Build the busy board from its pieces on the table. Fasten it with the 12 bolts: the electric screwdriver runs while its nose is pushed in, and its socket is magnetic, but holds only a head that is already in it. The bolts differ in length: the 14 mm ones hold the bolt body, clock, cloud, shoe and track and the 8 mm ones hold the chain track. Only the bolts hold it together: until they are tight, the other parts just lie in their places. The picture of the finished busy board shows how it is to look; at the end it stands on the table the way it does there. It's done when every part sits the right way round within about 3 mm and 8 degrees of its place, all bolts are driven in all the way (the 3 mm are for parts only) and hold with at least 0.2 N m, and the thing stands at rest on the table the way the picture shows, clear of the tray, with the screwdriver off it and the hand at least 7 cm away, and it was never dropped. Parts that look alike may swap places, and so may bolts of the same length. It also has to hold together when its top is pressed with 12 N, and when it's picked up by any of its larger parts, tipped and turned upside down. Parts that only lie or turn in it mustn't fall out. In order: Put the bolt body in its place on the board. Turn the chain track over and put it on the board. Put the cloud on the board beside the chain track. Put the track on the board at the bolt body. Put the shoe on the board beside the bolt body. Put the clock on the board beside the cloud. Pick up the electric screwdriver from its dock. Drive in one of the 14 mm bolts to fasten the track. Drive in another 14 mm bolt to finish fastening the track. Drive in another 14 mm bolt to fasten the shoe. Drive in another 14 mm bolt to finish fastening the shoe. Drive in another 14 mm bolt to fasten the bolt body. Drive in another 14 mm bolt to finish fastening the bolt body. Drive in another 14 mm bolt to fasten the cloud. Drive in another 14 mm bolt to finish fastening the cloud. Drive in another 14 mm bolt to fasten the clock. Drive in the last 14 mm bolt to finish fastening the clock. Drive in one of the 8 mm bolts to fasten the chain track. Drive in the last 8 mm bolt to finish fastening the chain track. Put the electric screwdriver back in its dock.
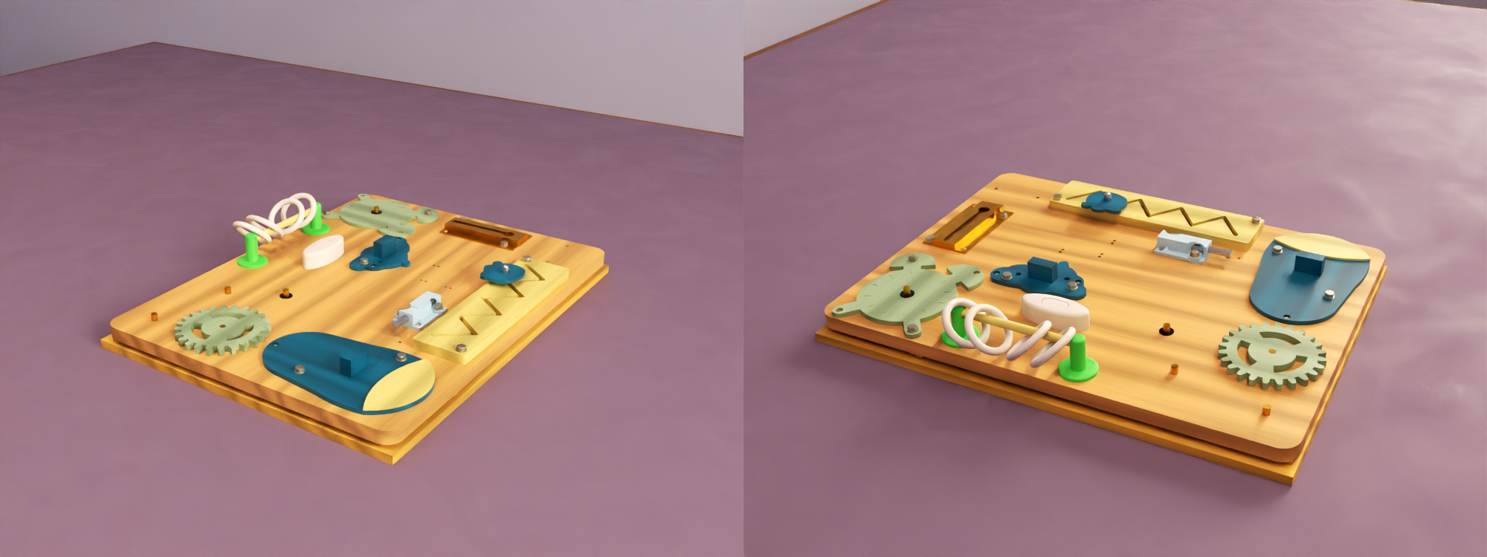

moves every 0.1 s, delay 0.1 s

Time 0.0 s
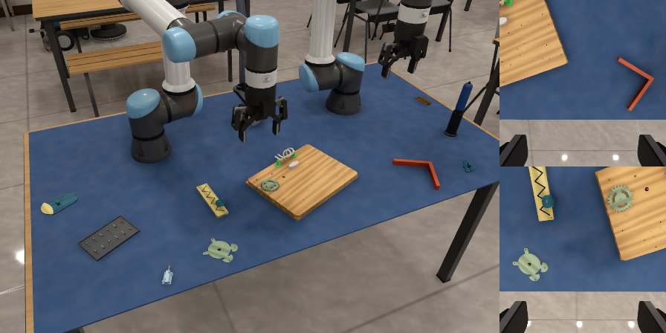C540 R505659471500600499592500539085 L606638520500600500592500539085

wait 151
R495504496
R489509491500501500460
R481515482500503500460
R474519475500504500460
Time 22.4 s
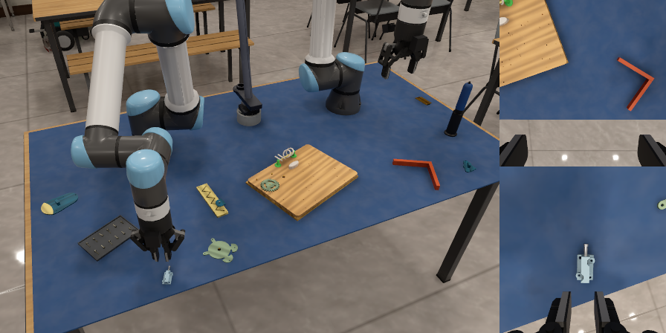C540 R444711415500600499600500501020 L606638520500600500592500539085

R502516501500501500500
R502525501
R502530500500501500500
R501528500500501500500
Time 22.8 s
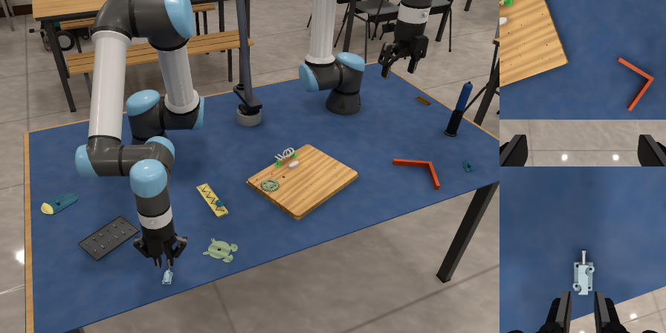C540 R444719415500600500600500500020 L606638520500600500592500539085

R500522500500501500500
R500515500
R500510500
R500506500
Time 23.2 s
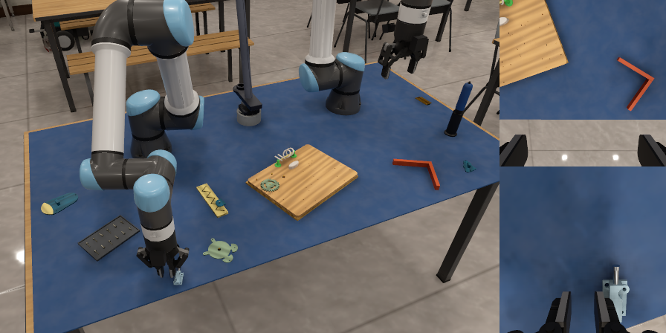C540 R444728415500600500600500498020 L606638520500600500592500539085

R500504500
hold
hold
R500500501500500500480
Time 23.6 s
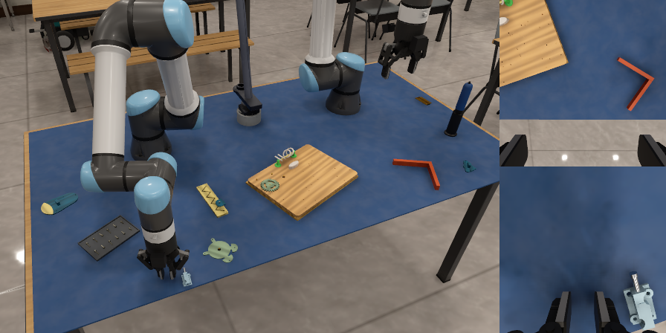C540 R444729415500600500600500498020 L606638520500600500592500539085

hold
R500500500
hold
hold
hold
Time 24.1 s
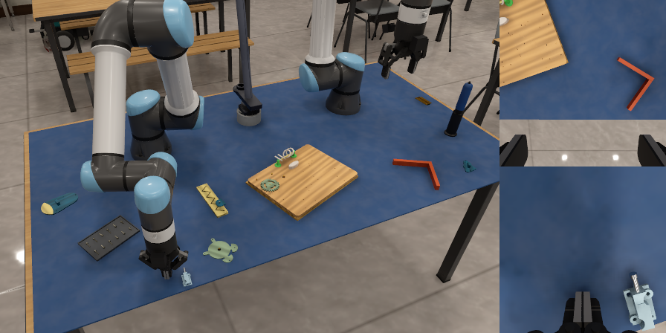C540 R444730416500600500600500498000 L606638520500600500592500539085

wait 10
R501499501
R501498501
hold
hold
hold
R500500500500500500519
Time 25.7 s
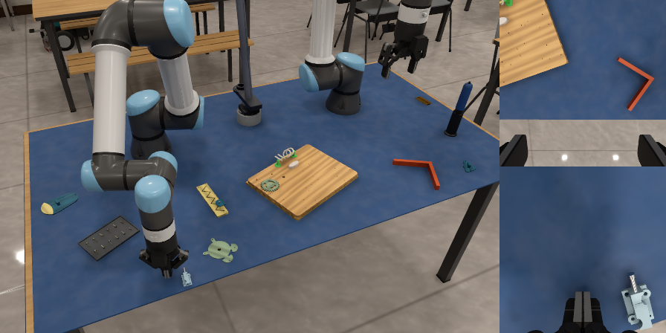C540 R445729416500600500600500498000 L606638520500600500592500539085

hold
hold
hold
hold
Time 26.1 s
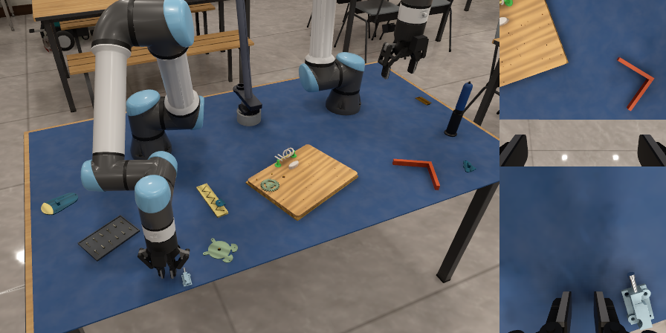C540 R445729416500600500600500498019 L606638520500600500592500539085

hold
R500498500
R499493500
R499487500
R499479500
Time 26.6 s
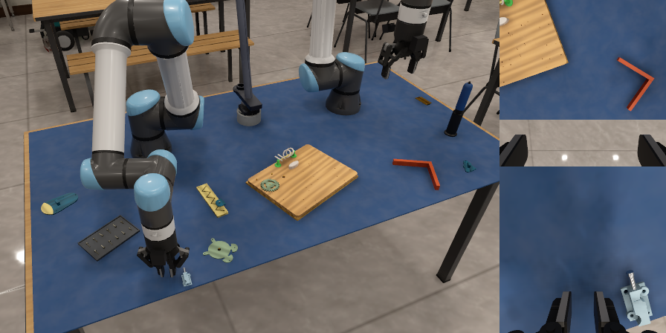C540 R444727416500600500600500498019 L606638520500600500592500539085

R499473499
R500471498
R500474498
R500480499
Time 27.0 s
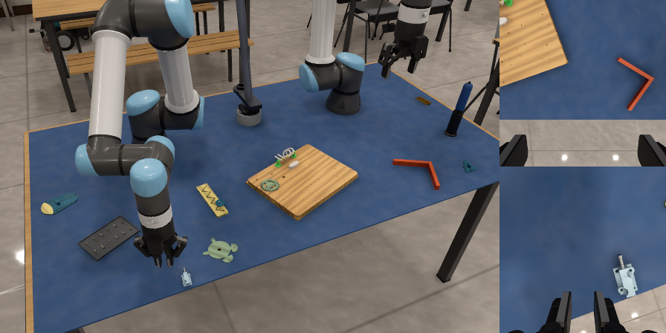C540 R444716415500600499600500498019 L606638520500600500592500539085

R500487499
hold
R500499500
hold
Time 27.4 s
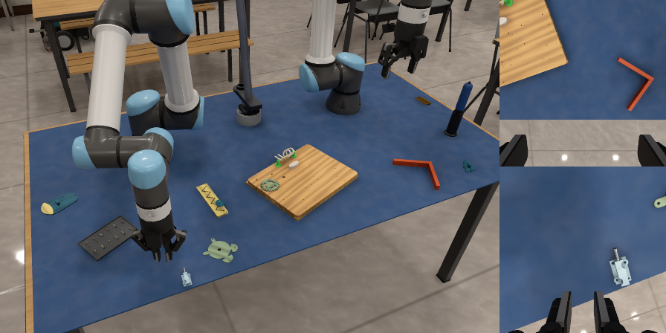C540 R444711415500600500600500498019 L606638520500600500592500539085

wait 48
R503502499500499500500
R507505499500497500500
R512510499500493500500
R517514498500489500500
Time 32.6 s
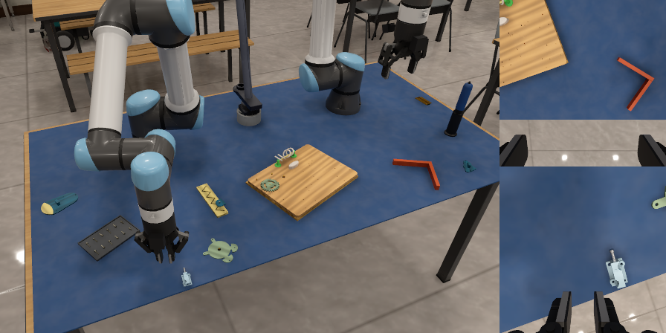C540 R446712415500600500600500502019 L606638521500600500592500539085

R521520497500485500500
R523522497499484500500
R518524498500487500500
R511523499500491500500
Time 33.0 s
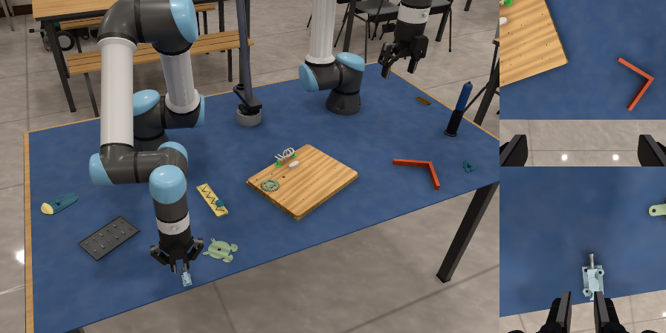C540 R455721414500600500597501523019 L606638520500600500592500539085

R504520500500495500500
R501514500
R500509501
R500505501
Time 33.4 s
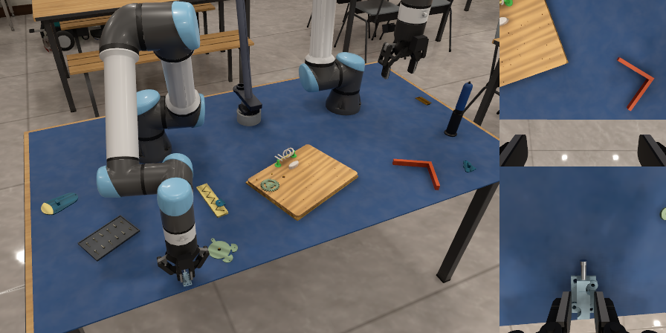C540 R457729413499600500596501530019 L606638521500600500592500539085

R499502500
R499501500
R500501500500500500481
hold
